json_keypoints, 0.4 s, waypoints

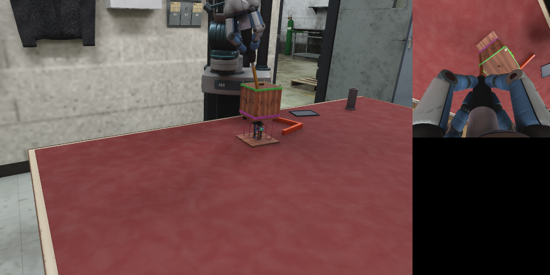R 509 77 1091, -3 27 -96, -58 78 24, 25, tips 0 -20 156, 22 0 157, 0 24 157, -22 0 157. Base. Camera 1516 47 1169, -93 -9 -36, -10 99 2
{"arm": {"points": [513.3, 45.0, 1206.7, 522.4, 59.4, 1085.7, 496.0, 94.6, 1096.4], "thumb": [0.0, -20.4, 156.3], "index": [22.3, 0.0, 156.7], "middle": [0.0, 23.9, 157.2], "ring": [-22.0, 0.0, 156.5]}, "base": [0.0, 0.0, 0.000]}

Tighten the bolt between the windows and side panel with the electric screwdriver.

{"arm": {"points": [498.7, 4.1, 1195.5, 510.0, 43.7, 1081.7, 491.8, 66.1, 1091.9], "thumb": [0.0, 4.4, 141.7], "index": [-15.2, 0.0, 131.0], "middle": [0.0, -16.0, 130.2], "ring": [15.0, 0.0, 131.6]}}
